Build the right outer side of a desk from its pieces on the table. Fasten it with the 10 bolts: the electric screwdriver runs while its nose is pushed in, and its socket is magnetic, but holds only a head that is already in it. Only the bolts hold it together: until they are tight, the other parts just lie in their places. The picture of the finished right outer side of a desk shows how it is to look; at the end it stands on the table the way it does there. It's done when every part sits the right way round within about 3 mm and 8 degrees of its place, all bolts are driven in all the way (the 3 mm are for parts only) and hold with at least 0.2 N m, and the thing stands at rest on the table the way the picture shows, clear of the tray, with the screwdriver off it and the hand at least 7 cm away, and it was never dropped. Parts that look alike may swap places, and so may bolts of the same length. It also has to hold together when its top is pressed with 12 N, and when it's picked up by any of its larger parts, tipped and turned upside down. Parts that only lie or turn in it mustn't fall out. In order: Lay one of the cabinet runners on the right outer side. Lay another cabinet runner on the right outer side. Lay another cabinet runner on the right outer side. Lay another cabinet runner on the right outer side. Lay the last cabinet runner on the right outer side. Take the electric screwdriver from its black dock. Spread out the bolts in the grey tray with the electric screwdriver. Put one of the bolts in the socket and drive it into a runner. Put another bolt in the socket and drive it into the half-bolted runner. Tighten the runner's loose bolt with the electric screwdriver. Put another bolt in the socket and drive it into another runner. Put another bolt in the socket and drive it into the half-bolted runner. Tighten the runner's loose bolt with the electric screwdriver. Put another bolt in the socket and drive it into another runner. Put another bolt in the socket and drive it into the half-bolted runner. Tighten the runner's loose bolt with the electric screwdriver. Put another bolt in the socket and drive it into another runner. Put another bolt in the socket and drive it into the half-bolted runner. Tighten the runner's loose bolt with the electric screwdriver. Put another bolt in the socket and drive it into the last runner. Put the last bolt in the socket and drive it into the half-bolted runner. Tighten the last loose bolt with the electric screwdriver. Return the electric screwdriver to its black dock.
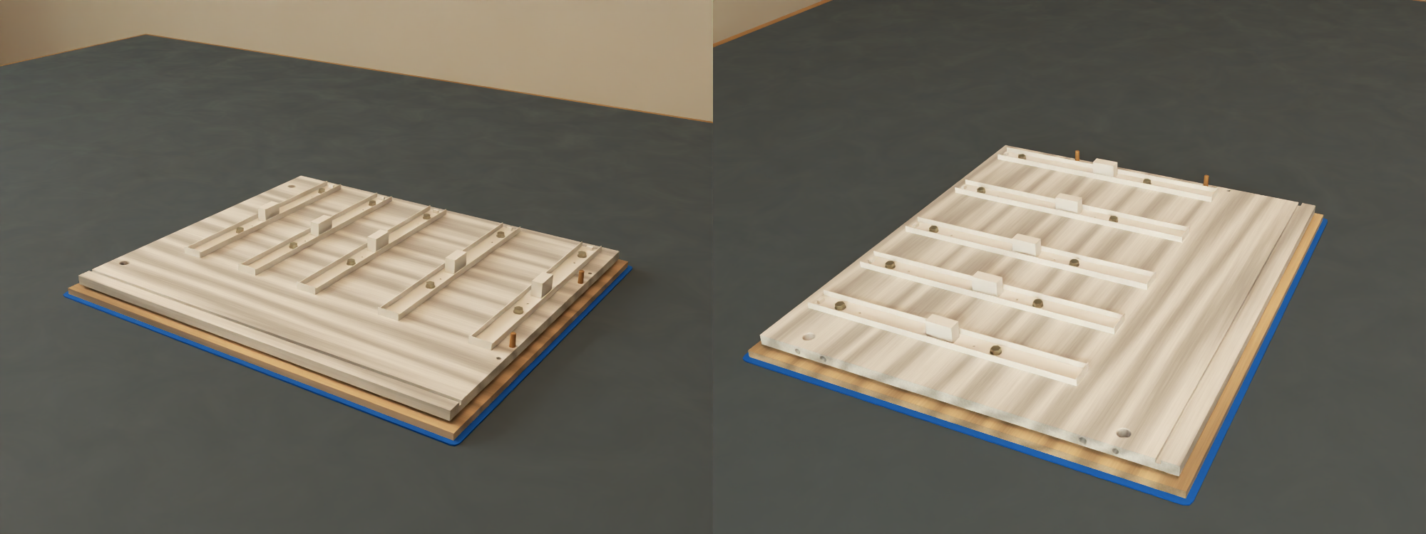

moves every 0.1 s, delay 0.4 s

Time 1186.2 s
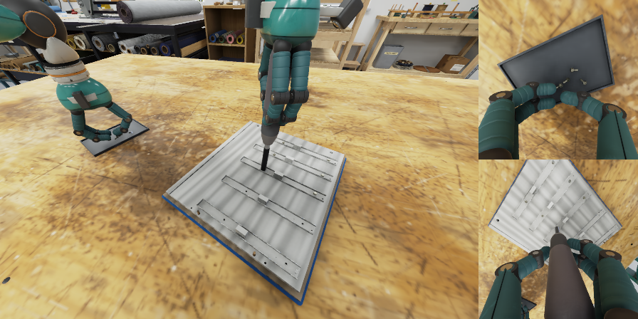C545 R512532309499600495518495402021t500482643i512521646m488518646e575456274 L414566337500600500588500547006t500512629i512489630m488489630e377483277 E515545

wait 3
R500498500
R501494500
R502487499
R505481497
R514486490
R523492483e525489490
R533496477
R538498474
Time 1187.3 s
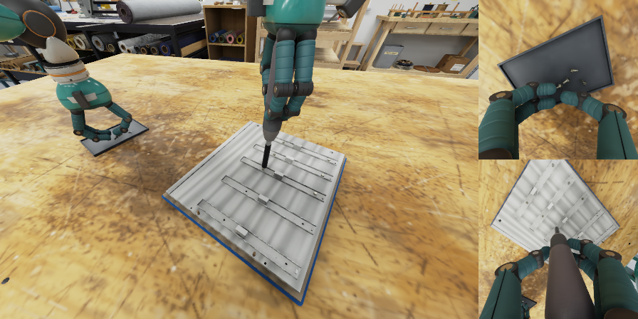C545 R513528309499600495518495402021t500482643i512521646m488518646e576455274 L414566337500600501588500547006t500512629i512489630m488489630e377483277 E515545

R536500475
R529502480
R518505488
R508506495
R503507499
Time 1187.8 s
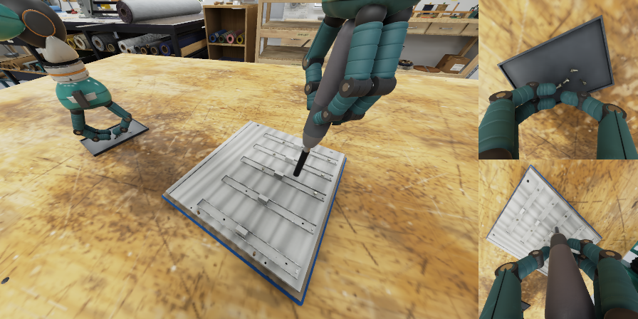C545 R528525298498600495518496402021t500482643i512521646m488518646e591450267 L414566338500600501588500547006t500512629i512489630m488489630e377483277 E515545

R501506500500500499500
R500504500
R499502500
hold
hold
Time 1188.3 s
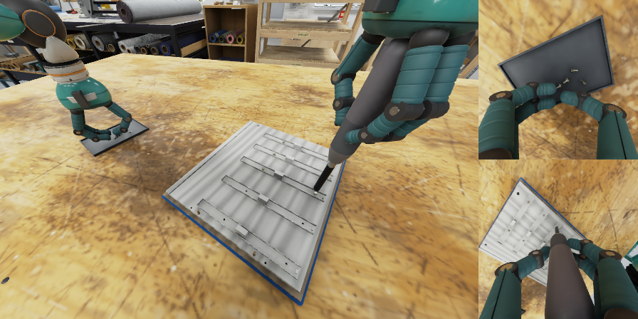C545 R535528294498600495518495402021t500482643i512521646m488518646e599450262 L414566337500600500588500547006t500512629i512489630m488489630e377483277 E515545

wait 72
R500500499
R501501498
R501501497
R500501498
hold
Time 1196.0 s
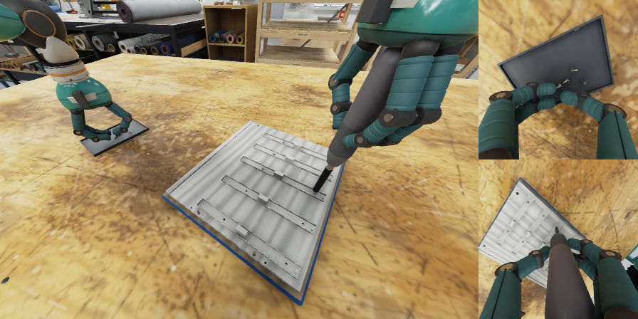C545 R535529294499600495518496402021t500482643i512521646m488518646e599451262 L414566337500600500588500547006t500512629i512489630m488489630e377483277 E515545

R500500500
R500500500
R500501500
R500503500
R501504499
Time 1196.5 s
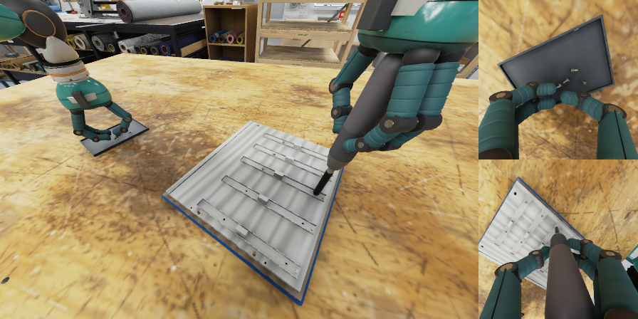C545 R535530293499600495518495402021t500482643i512521646m488518646e599452262 L414566337500600500588500547006t500512629i512489630m488489630e377483277 E515545

R501505499
R501506500t500522490
R501506500
hold
R501504499
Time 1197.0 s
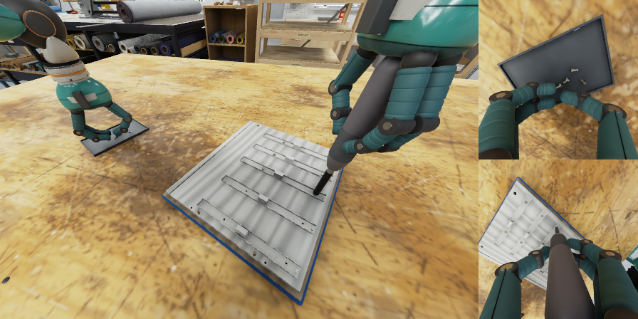C545 R535531293499600495518496402021t500482643i512521646m488518646e599452262 L414566337500600500588500547006t500512629i512489630m488489630e377483277 E515545

hold
hold
hold
hold
hold
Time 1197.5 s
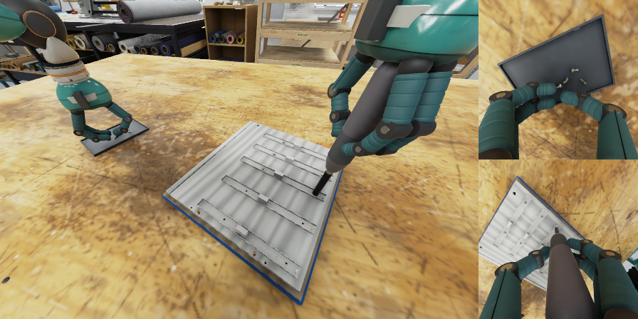C545 R535532293499600495518496402021t500482643i512521646m488518646e599453262 L414566337500600500588500547006t500512629i512489630m488489630e377483277 E515545

hold
hold
R501504500
hold
R500502500i500476490
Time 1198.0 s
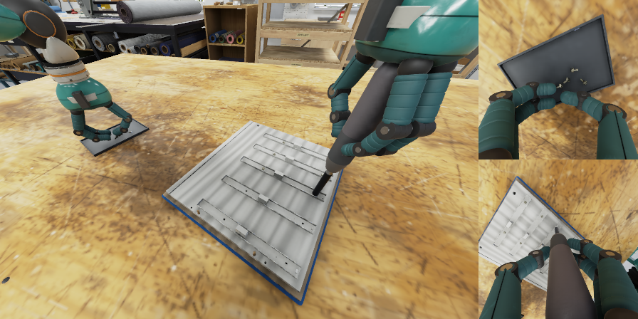C545 R535532293499600495518496402021t500482643i512521646m488518646e599453262 L414566337500600500588500547006t500512629i512489630m488489630e377483277 E515545

R499501500i500477490
R499500499
R500499499
hold
hold
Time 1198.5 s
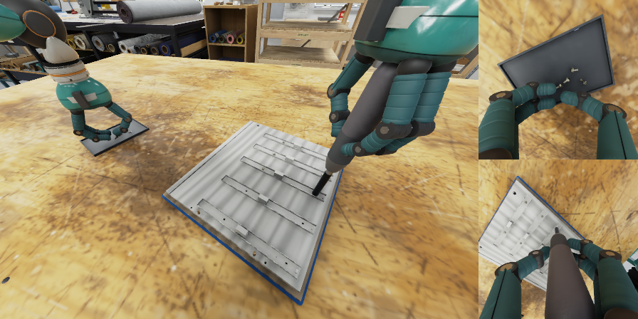C545 R535532293499600495519496402021t500482643i512521645m488518645e599453262 L414566337500600500588500547006t500512629i512489630m488489630e377483277 E515545

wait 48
Ri500476490
hold
hold
hold
hold
hold
hold
hold
hold
hold
hold
hold
hold
hold
Rm500485495
hold
hold
hold
hold
hold
hold
hold
hold
hold
hold
hold
hold
R500499500 L500501500
R500495500 L501504500
R500486501 L501506499500501500500
R499473501m500485494 L500507499
R497464501500499500500e498478497 L500506499
